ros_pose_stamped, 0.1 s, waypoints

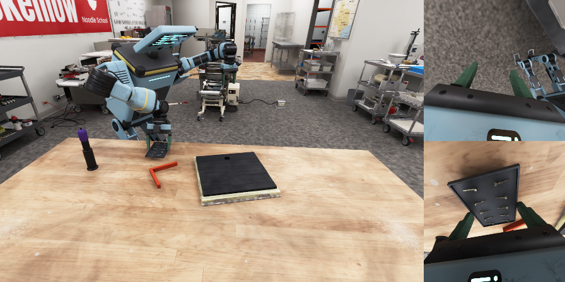R 408 -274 36, 21 -37 -91, 87 50 0, 96. L 441 370 257, 0 0 -100, -50 -86 0, 71. Base. Camera 1176 -927 594, -49 73 -47, 83 56 1
right_pose: {position: {x: 0.4083, y: -0.2737, z: 0.0359}, orientation: {x: 0.490, y: 0.844, z: -0.108, w: 0.187}}
right_gripper: {position: 0.0958}
left_pose: {position: {x: 0.4406, y: 0.3703, z: 0.2575}, orientation: {x: -0.965, y: 0.261, z: 0.000, w: 0.001}}
left_gripper: {position: 0.0711}
base: {forward: 0.0000, left: 0.0000, turn_left: 0.000}

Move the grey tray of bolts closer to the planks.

right_pose: {position: {x: 0.4077, y: -0.2734, z: 0.0298}, orientation: {x: 0.493, y: 0.843, z: -0.109, w: 0.187}}
right_gripper: {position: 0.0699}
left_pose: {position: {x: 0.4398, y: 0.3705, z: 0.2570}, orientation: {x: -0.965, y: 0.261, z: 0.000, w: 0.001}}
base: {forward: 0.0001, left: 0.0000, turn_left: 0.000}
